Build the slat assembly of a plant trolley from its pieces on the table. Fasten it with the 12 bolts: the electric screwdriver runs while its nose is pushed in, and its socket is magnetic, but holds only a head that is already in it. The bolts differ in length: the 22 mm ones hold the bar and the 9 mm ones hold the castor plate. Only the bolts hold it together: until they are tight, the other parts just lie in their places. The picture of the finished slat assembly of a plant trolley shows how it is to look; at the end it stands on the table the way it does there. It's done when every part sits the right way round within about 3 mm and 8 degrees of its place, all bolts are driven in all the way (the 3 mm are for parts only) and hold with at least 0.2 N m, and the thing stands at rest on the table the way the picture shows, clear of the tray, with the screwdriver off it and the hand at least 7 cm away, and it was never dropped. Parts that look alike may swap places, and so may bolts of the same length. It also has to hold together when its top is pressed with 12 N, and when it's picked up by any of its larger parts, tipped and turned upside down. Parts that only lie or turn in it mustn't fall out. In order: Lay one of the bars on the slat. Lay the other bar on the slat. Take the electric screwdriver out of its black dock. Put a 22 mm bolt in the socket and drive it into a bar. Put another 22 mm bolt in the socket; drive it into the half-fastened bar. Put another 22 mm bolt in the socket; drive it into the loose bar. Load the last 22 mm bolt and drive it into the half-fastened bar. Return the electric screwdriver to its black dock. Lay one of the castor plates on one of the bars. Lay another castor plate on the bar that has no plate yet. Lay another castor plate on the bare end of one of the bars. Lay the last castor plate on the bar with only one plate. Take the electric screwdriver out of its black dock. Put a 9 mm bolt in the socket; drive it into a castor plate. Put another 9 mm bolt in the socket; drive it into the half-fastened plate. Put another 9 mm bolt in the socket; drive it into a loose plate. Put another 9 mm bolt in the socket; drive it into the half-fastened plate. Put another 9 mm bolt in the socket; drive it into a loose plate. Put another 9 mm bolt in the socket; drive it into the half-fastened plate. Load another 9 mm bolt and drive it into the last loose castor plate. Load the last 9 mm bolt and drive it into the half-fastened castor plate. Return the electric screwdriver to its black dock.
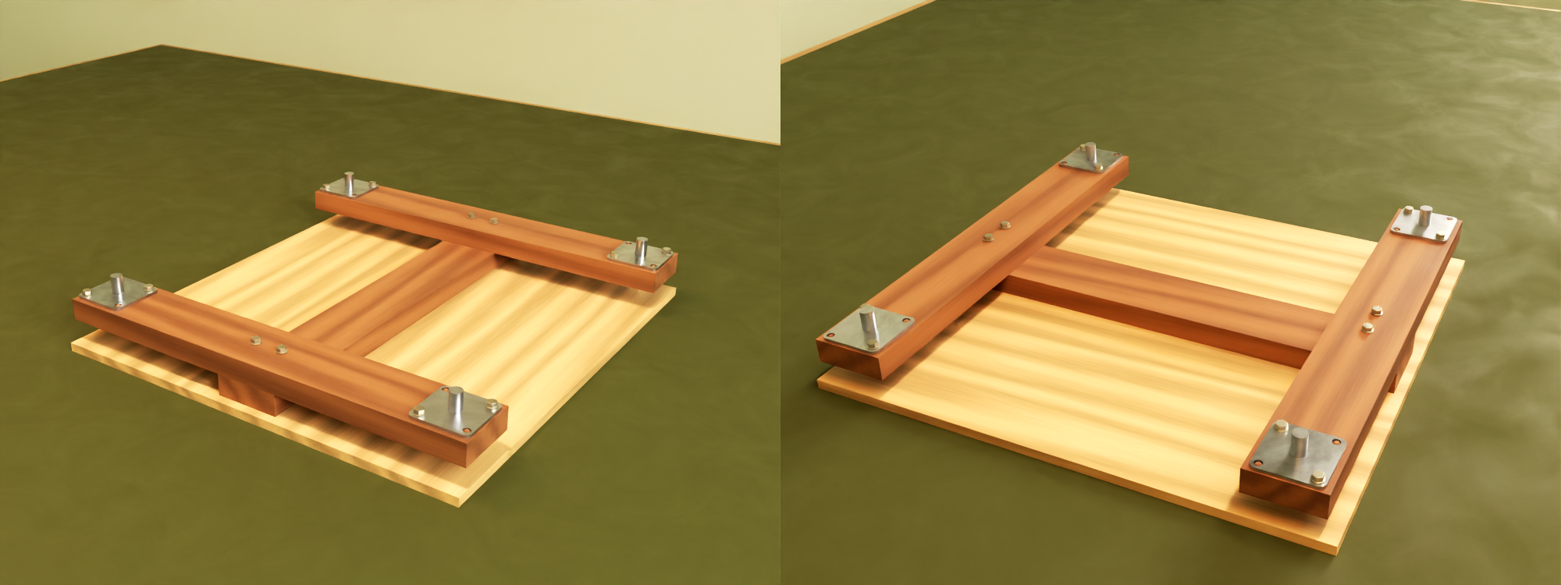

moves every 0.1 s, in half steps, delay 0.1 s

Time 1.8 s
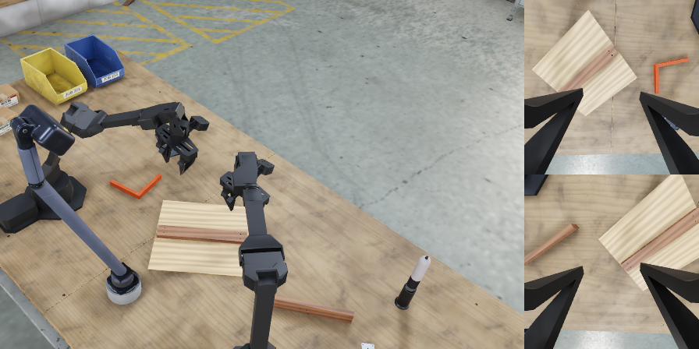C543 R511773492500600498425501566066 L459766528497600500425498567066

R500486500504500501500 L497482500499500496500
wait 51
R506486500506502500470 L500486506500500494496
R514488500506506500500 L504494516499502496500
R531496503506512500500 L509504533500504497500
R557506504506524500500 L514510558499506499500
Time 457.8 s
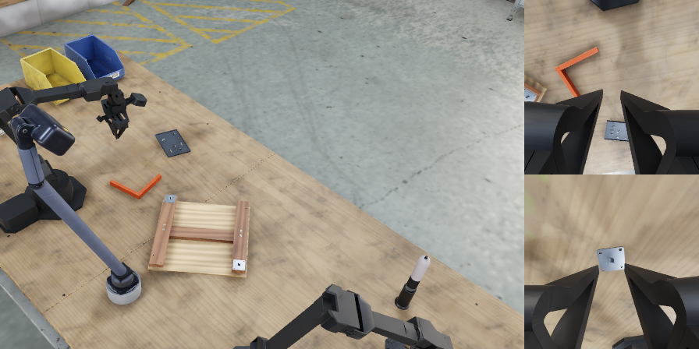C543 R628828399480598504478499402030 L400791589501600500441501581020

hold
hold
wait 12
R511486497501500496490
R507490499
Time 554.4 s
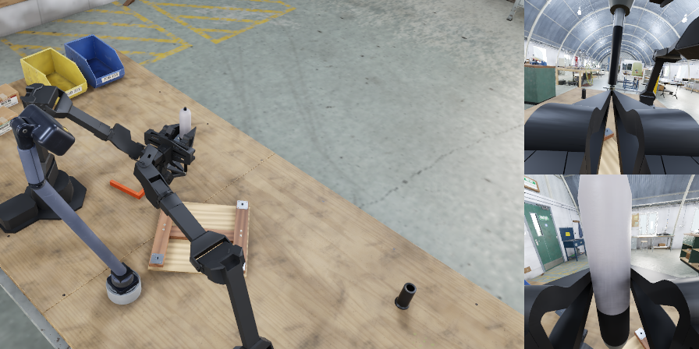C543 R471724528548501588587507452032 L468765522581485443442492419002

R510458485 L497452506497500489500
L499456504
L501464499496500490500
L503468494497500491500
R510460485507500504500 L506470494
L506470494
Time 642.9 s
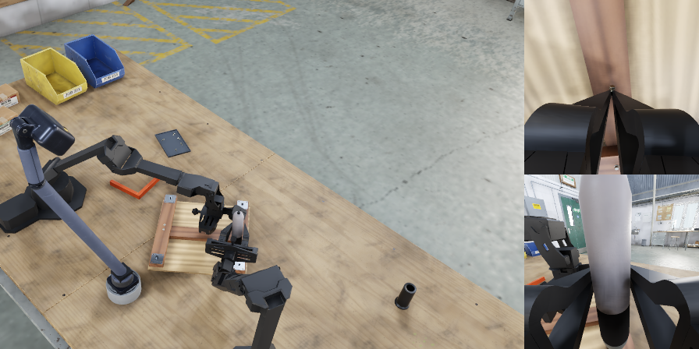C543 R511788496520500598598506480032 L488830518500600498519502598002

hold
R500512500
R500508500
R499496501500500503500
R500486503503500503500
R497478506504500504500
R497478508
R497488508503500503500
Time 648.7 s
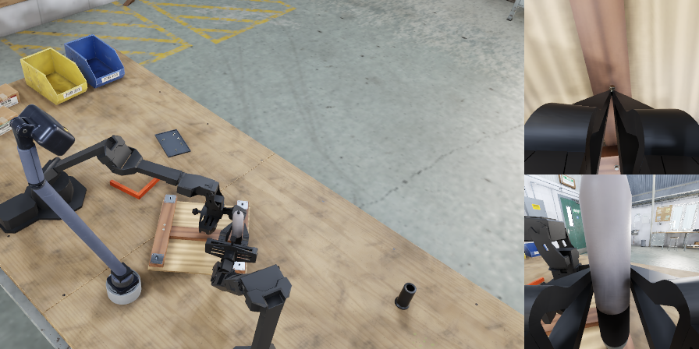C543 R511788496520499598598505480032 L488830518500600498519502598002

R497458500511500506500
R496450501514500506500
R497440503515500507500
R499426504
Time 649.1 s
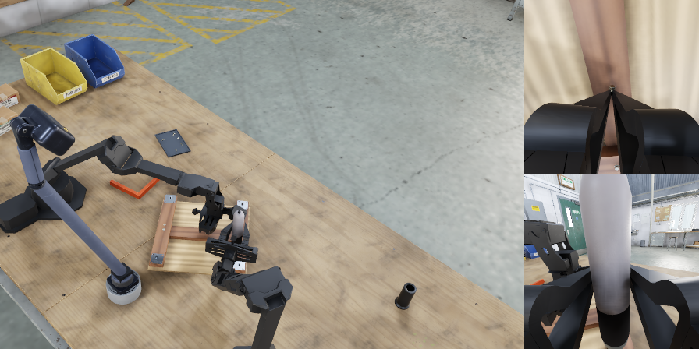C543 R511787496521499598598507479032 L488830518500600498519502598002

R500412506515500505500
R503408506510500502500
R504404504507502502500
R504404504506502503500 L497508497
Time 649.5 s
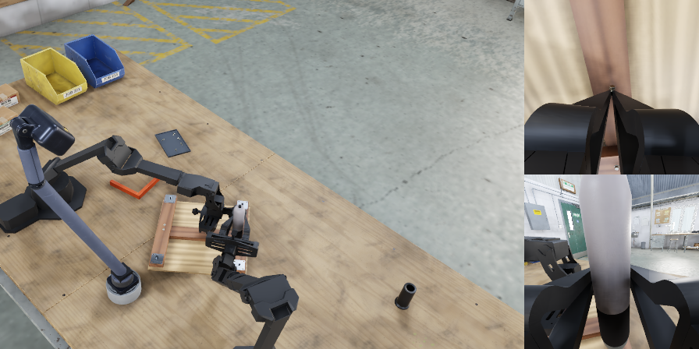C543 R511779496520497598598507480032 L488830518500600498519502598002

R501410504506500503500 L500496497500500500500
R500424506 L503468494497500494500
R501438504 L506440494497500491500
R503450503508500503500 L509414495497500489500
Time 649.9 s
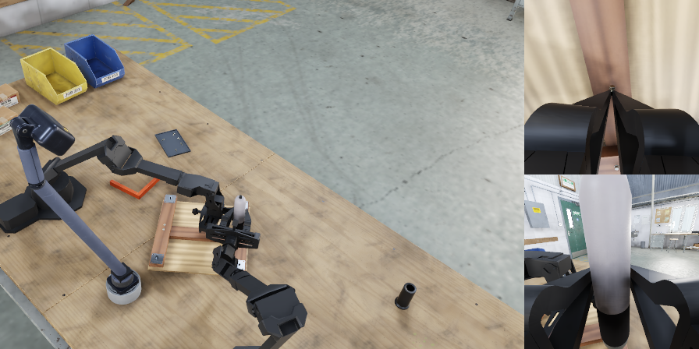C543 R511771497520499598598506480032 L488830518500600498519502598002

R503458503 L506394494493498490500
R497462506508502500500 L502384487486494491500
R491458514 L484388474472488499500
R485442525513504499500 L461398457453478509500
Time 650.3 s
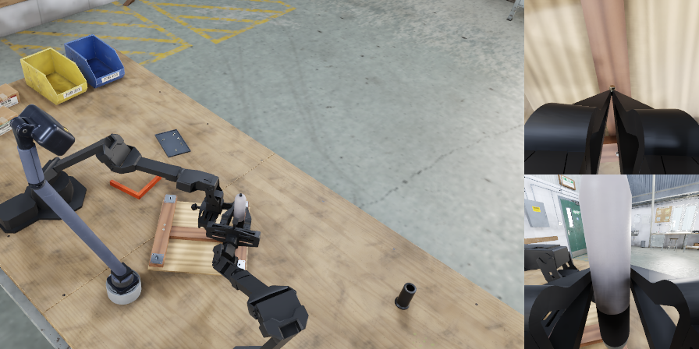C543 R511770497520500598598505480032 L486823516498600495518505598002

R474424539516506499500 L440400438435468519500
R465400553520510498500 L418400421416456531500
R455382563523512498500 L413390412404444539500
R449366568524516499500 L417378416399434545500
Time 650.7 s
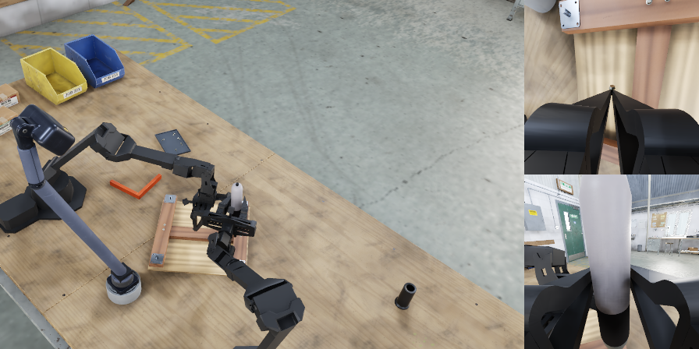C543 R508763503524496597597504476032 L475814506487591460497540592002

R444358568523518500500 L431364434397426549500
R437352564520520503500 L447354457399420550500
R432352560517522506500 L465348481403416552500
R425356558513522507500 L480350505406414552500
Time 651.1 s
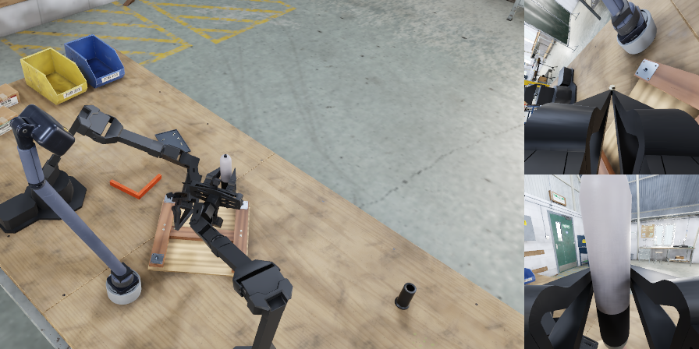C543 R499745515534488593594504466032 L464798495491552415449571549002

R418362554507520510500 L491358531408412555500
R410372545501518513500 L499372562410410556500
R406388532495514515500 L501394591413408556500
R408414517491510517500 L499420617414408555500
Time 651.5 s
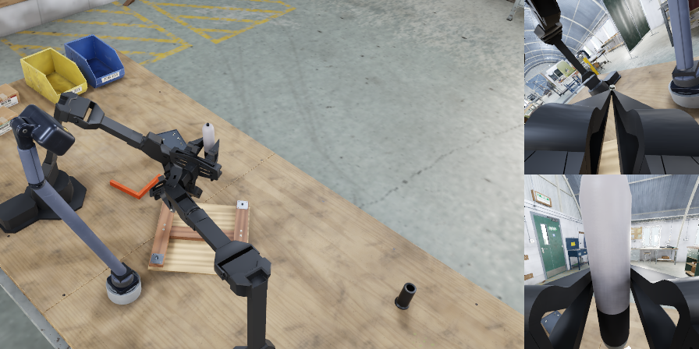C543 R486728524545489589589505455032 L462780500526509404418555483002

R421436507491504517500 L496446629420412552500
R441456499494502514500 L495468627428420544500
R466460494498500513500 L498480607441434534500
R493452484504500510500 L510482571457452525500
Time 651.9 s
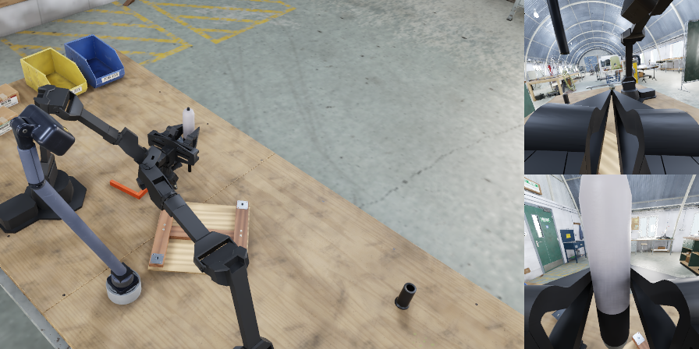C543 R472724527548500588588506452032 L462775520572486432432507427002

R510446479510500507500 L523480533470470515500
R515446480 L530474502
R516448482 L526466484
L520452481
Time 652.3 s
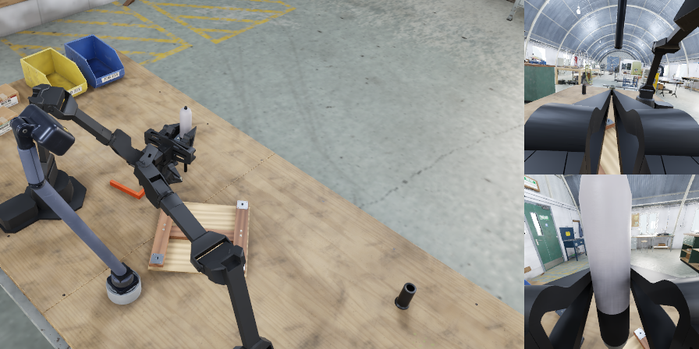C543 R471723527548502588588507452032 L465775524581485443442493419002

R514450483 L514450486499500493500
R513454488510502504500 L507452490
R511458492 L503452494
R511460492
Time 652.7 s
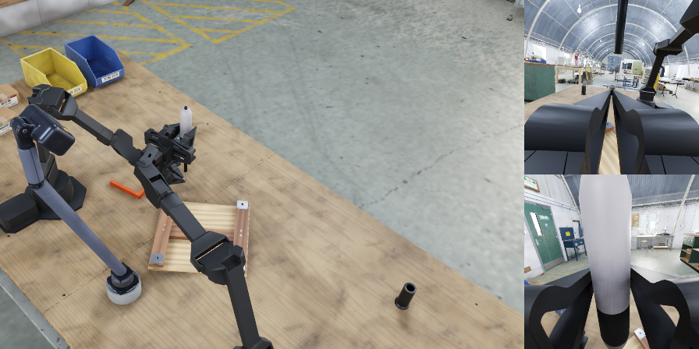C543 R471723527548501588587508452032 L467773523581486444442492419002

hold
L499462496
hold
hold
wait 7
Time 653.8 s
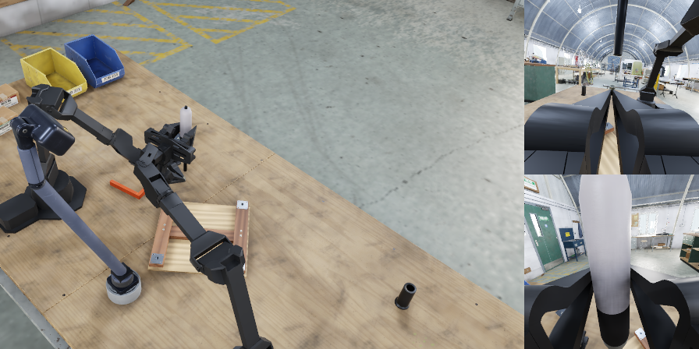C543 R471723527548501588587508452032 L467772522581486444442492419002

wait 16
L499464496
L500458494
L499450493
L499436490499502490500
L499428490
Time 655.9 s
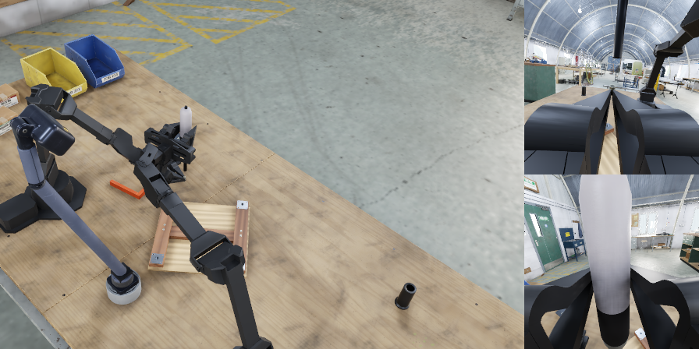C543 R471723527548501588587508452032 L467771522582486444442492419002

L499426490500504489500
L499430493
R510464493507500502500 L497438494
R510466493 L496444496
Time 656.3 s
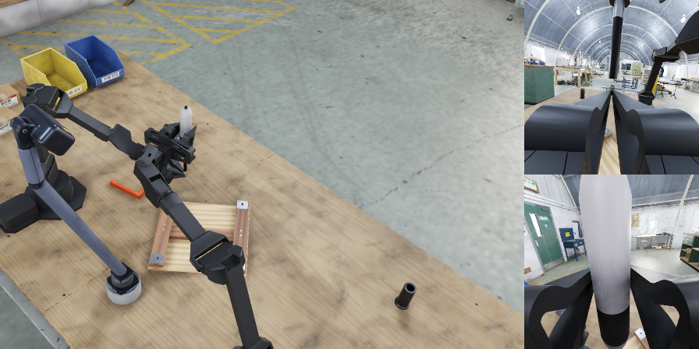C543 R471723527548501588587508452032 L468765521581485443441492419002

R507470493 L494448497497500489500
R507470493506500503500 L494452497
hold
L494454497
L497464494499502490500
L500470494
hold
L503470494
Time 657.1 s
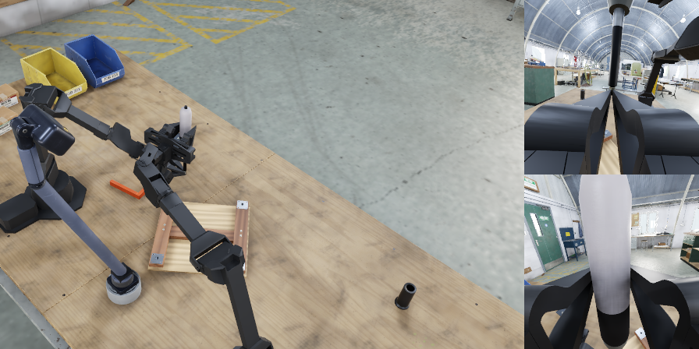C543 R471723527548502588587508452032 L468764521581485443441492419002

L504472493
hold
L504472493
L504470493499500493500
hold
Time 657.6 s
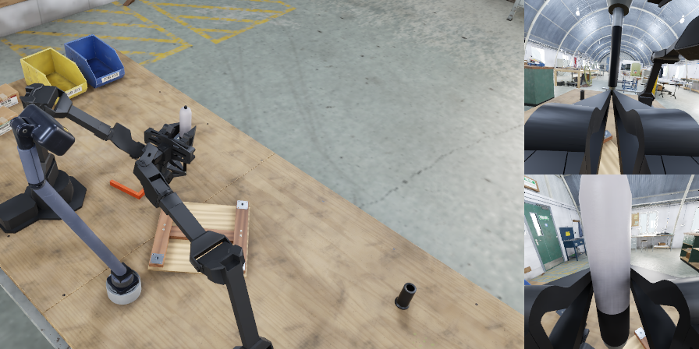C543 R471723527548502588587508452032 L468764521580485443441493419002

L504470493
hold
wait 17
L500466494
R506472492506500503500 L497458500503500494500
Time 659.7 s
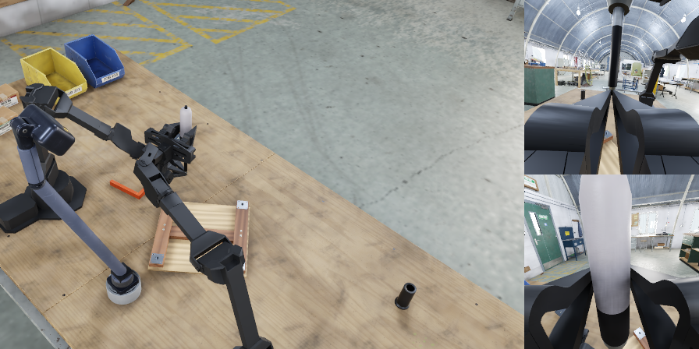C543 R471723527548502588587507452032 L468764521581485443442493419002

R504474493 L496454501507500502500
L494454503514500509500
R503474494 L494452503520500512500
L496450504524502513500
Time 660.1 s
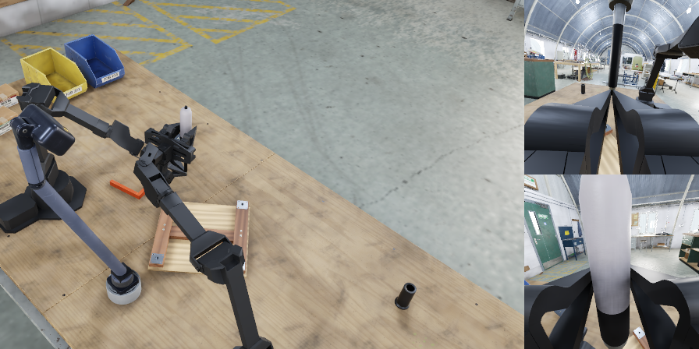C543 R471723528548502587587507452032 L468764521581494442442491419002

R507474493 L496450504524502513500
R510470490 L496448501525502512500
R511470492507496504500 L497452503522502509500
R511470492507490504500 L501458504518508505500
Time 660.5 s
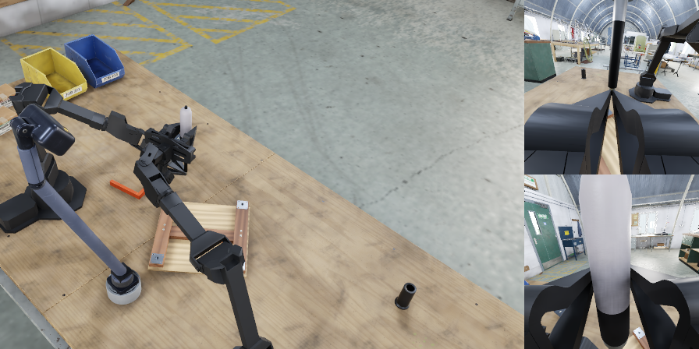C543 R471723528548502587587506452032 L468764521580514442442493419002

R510468490508484506500 L503458503513514499500
R509464489507480507500 L503456503507520493500
R507468490506478506500 L504458501503522492500
R506472492506476506500 L504460501500524492500
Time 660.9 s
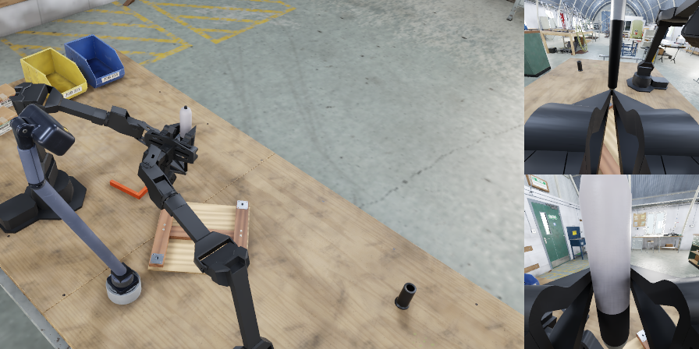C543 R471723528541502591591506459032 L468764522574522437436496423002

R507470490506476506500 L503460503497524491500
R507470490507476504500 L503462503497524491500
R506468489507476504500 L503462503497524491500
R507466490507476504500 L506464503499524490500
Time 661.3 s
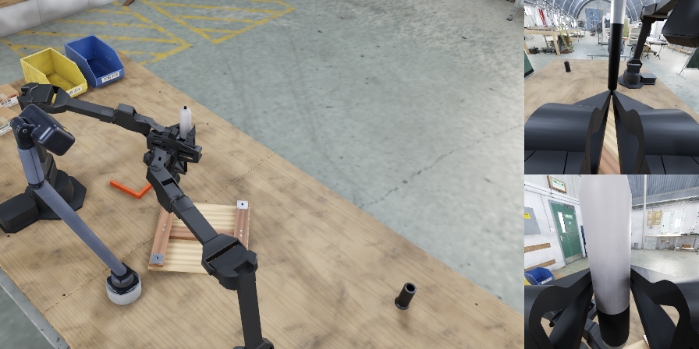C543 R469724528527502596596507473032 L468764522564523426425496434001

R507466490507476504500 L506462503499524490500
R507466490506474506500 L504464501497524491500
R506466489507474504500 L501464501497524491500
R506468489506474503500 L501464501497524491500
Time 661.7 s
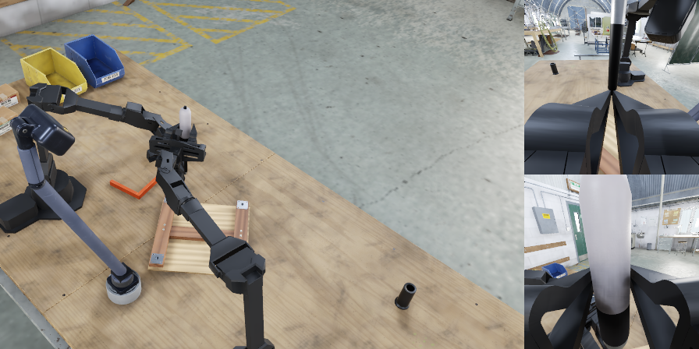C543 R468724529513502599599507487032 L468764522553522418417496445002

R506468489506476503500 L501466501497524491500
R507468487506476503500 L501466501497522491500
R507468487507480502500 L501466501497520491500
R507466487507484502500 L501466501497516491500
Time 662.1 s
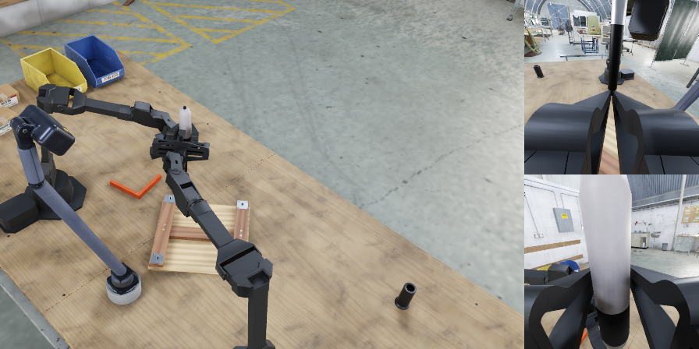C543 R467724529500501600600507500032 L467764521542522412410496456001

R510466487507490502500
R510466487506494503500 L501466501497506491500
hold
hold
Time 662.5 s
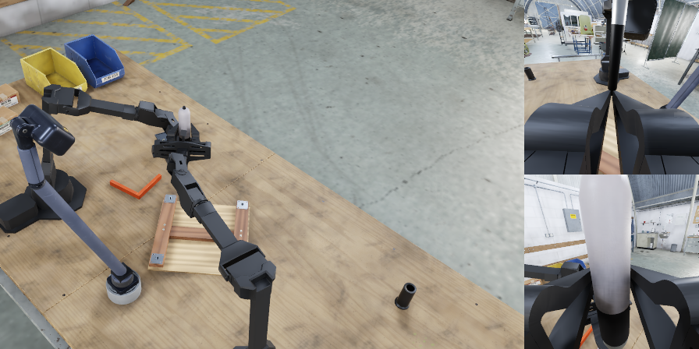C543 R467723529495501600600507505032 L467764521538522410408497461002

hold
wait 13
L504466501497498491515
L504466501497498491506
L503468503
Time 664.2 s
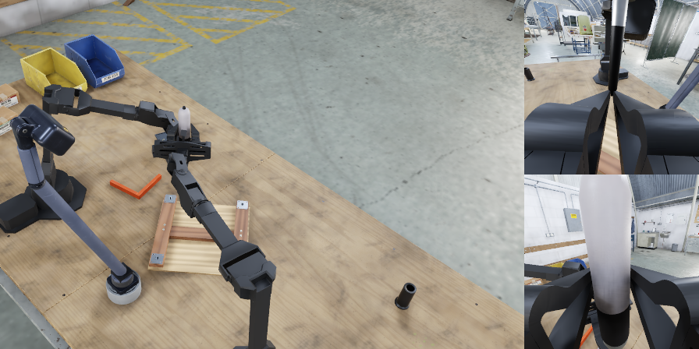C543 R467724529495502600600507505032 L467763521538521410408497461008

R509466492507500502500 L501476501500500494500
R502468493507500502500 L500482500499500496497
R500464492 L499488501
R500462492 L499496501500500497505
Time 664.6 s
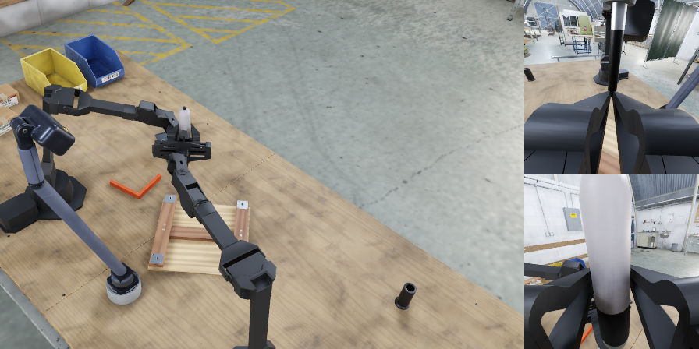C543 R467724529495502600600506505032 L467764522538522410408497461002

R502460490510500502500 L499500501
R503458489 L499504501
R503456489 L500508503
L500508503
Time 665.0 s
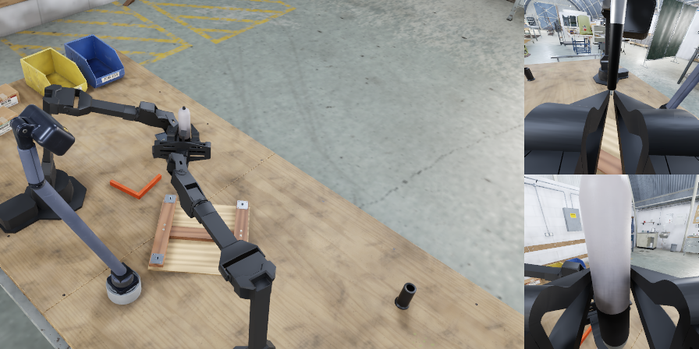C543 R467724529495501600600506505032 L467765522537522410408497461004

L500506503
L500502503497498497500
hold
hold
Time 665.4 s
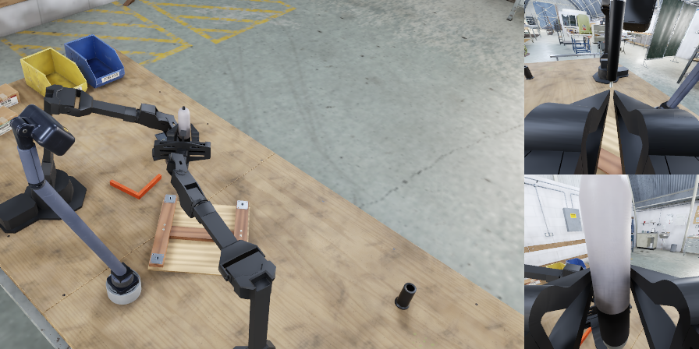C543 R467724529495501600600506505032 L467768521537522410408497461004

hold
hold
hold
hold
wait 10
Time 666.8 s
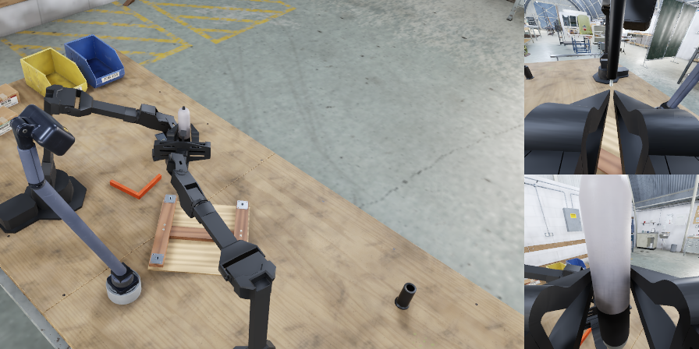C543 R467724529495501600600506505032 L467768521538522410408497461004

hold
hold
hold
hold
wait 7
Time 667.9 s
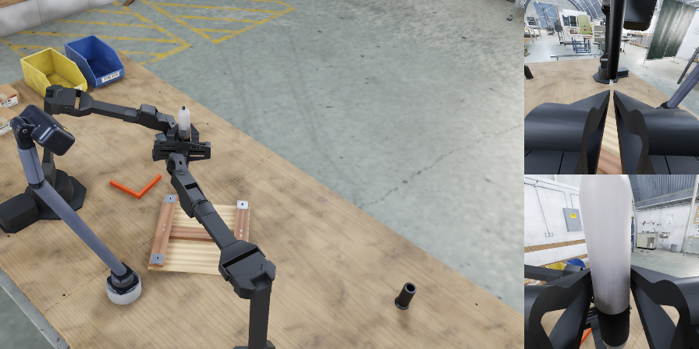C543 R466724529495501600600506505032 L467768521538522410408497461004

hold
hold
hold
hold
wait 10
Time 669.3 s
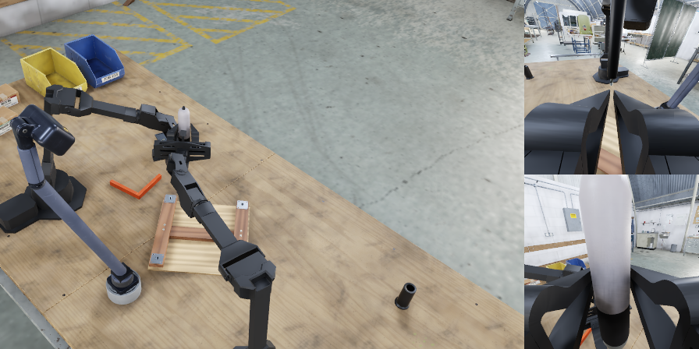C543 R466724529495501600600506505032 L467768522538522410408497461004

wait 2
L499484504499498496510
R504458487 L496478507500500494500
L491472514
R506460489 L487470524500500492500
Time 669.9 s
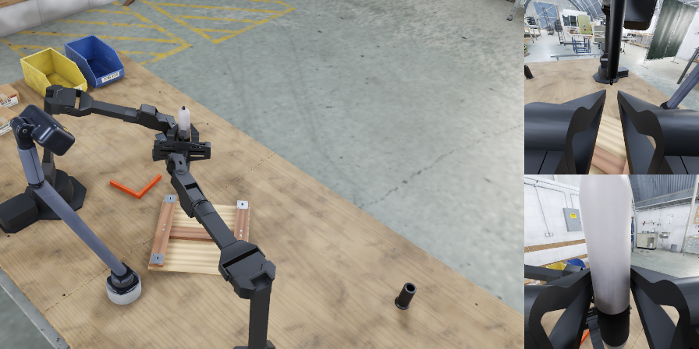C543 R466724529495501600600506505032 L467768522537522410408497461014

R506462489 L484468538
L476464553503498489500
R506468492507500502500 L473470567509500486506
R507482496506502500500 L476486579517504478500
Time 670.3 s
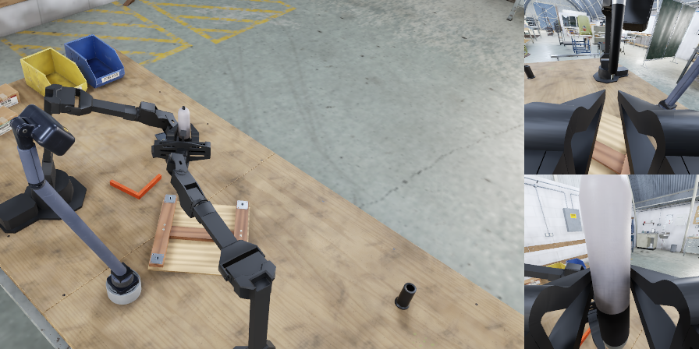C543 R466724529495501600600506505032 L466767526537521410408497461014

R513494504504504499500 L481508585532508467500
R522504512504506499500 L490530588549516450500
R539510523504510499500 L497552589565524438500
R562516535506516500500 L503570592576534429500
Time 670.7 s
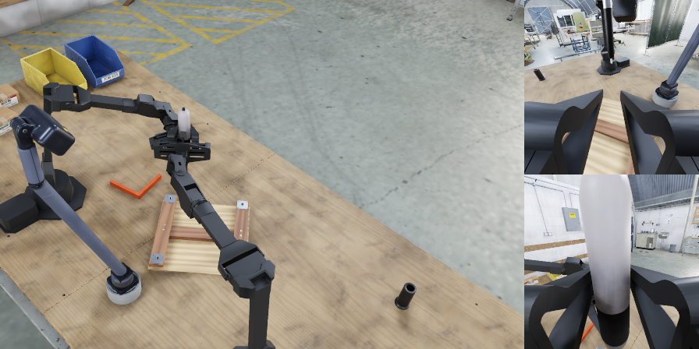C543 R467727530497502600600505503032 L462771540537532413408522469020

R580522545506520500500 L504576596583542428500
R590530553507522499500 L505576603586550428500
R597534554507524499500 L504572610586556431500
R598538553509522497500 L499568612585564435500
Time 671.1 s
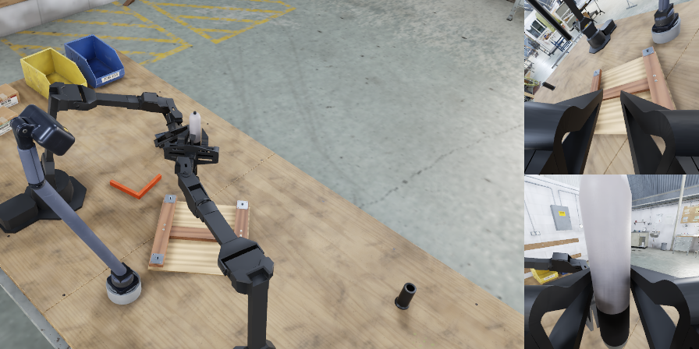C543 R478735538506502600600506494032 L462786555534555424423563511020

R600540549510522499500 L495566616583570439500
R600542543509520497500 L491562617583576445500
R598542536509518497500 L488560623580580451500
R598542530509518497500 L485558631577586456500
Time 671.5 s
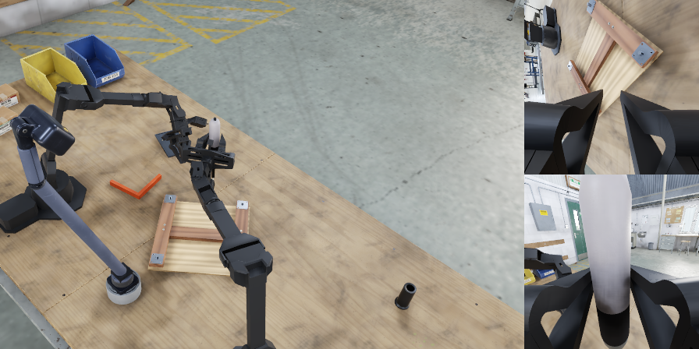C543 R492746547518501598598506482032 L460799572527576441462565566020

R598542527509516497500 L482554637576590463500
R598544527509514497500 L478548641573594469500
R598546527509512497500 L473540642570598477500
R594548523506512497500 L470534642567602483500
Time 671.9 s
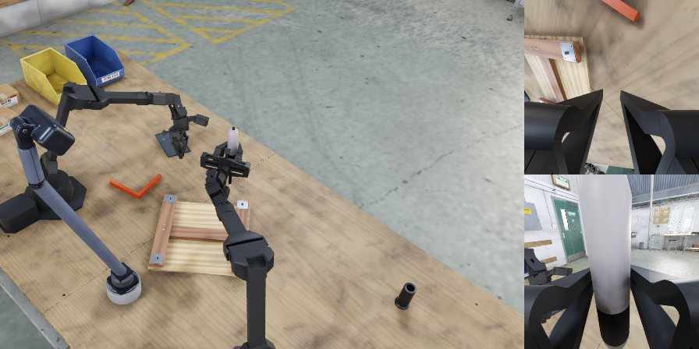C543 R507758552525500597596507475032 L456810592518591463518534592020

R585548516506510497500 L469530641562602490500
R566546508 L468524637557598495500
R545540504507504499500 L469524624548588501500
R517532500 L473528601538572505500
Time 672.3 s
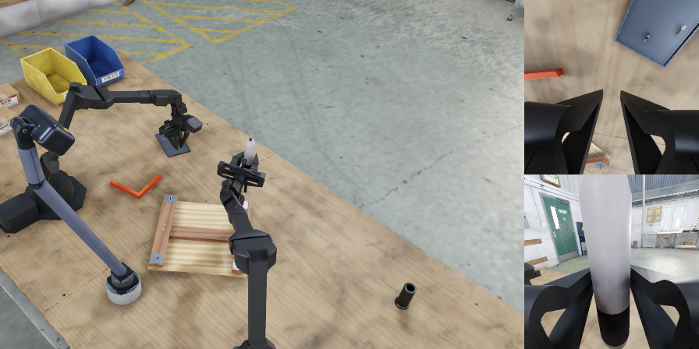C543 R519771555530500595595507470032 L450818612508599486569504572020

R496520499 L480532575528552506500
R487510498509498497500 L491532548517532503500
R486500497 L498528527
R486492497 L503520514
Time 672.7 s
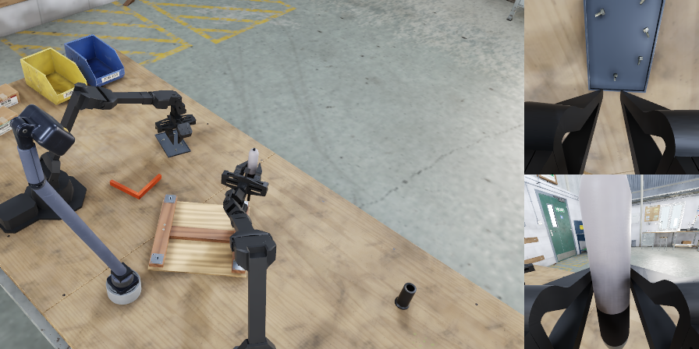C543 R521780555531500595595507469032 L447825623502600498587499549020

R492486497 L501514507504502499500
R493480498
L501498504
hold
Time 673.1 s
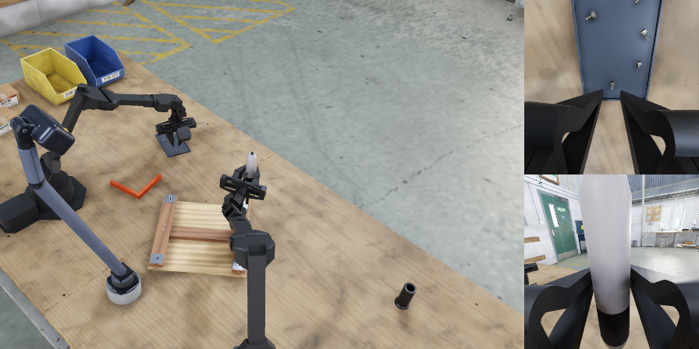C543 R520782554530500595595506470032 L446828624502600500588499548020

hold
hold
hold
hold
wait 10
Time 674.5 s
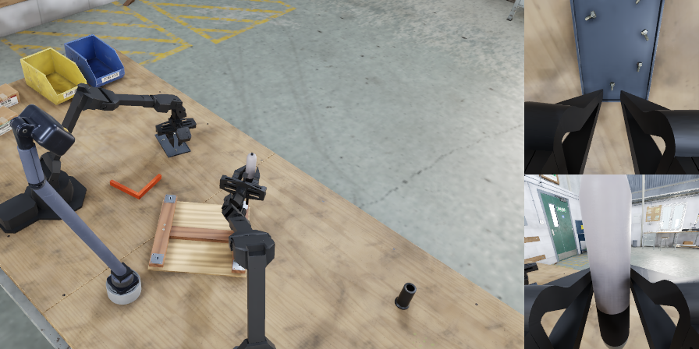C543 R520783554530500595595506470032 L446828624502600500588499548020

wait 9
L503490503
hold
hold
hold
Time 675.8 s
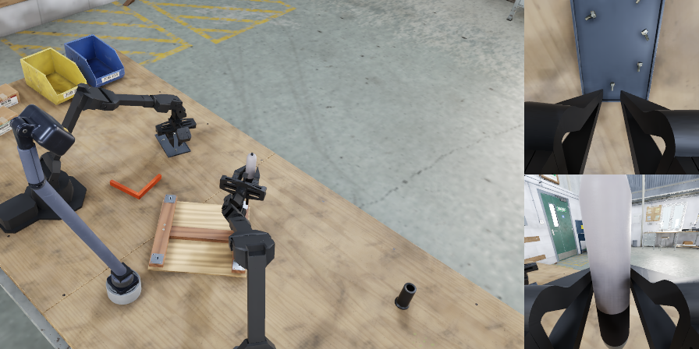C543 R520783554530500595595506470032 L446828624501600500588499548020

hold
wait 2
L503490503501500499489
L504490501501502499500
L509492497
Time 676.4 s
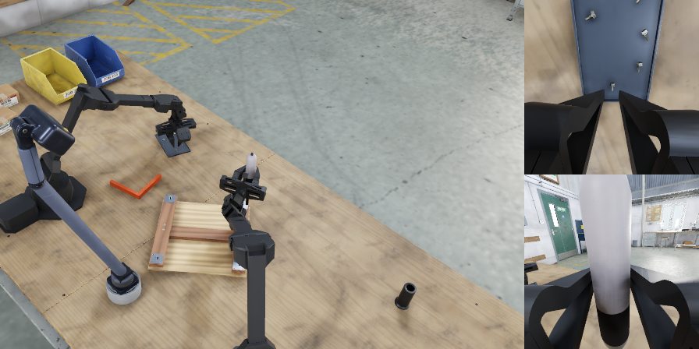C543 R520783554530500595595506470032 L446828624501600500588499548012

L510496496
L510502493
L510508493501504496500
L509514492
